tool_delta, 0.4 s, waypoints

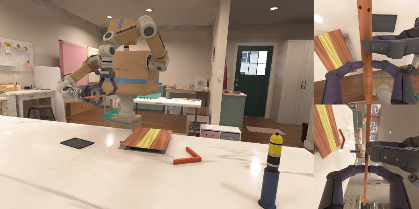R -277 118 972, 91 0 -41, 0 -100 0, 1, tips 0 -10 129, 0 7 130. L -265 123 1019, 0 100 0, -92 0 40, 17, tips 0 18 130, 0 -16 130. Base. Camera 378, 1 16 99, 100 -4 0

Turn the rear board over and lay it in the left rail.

R500500500500501500499t500512492i500480486 L500500500500500500514t500509501i500491500 B500499500
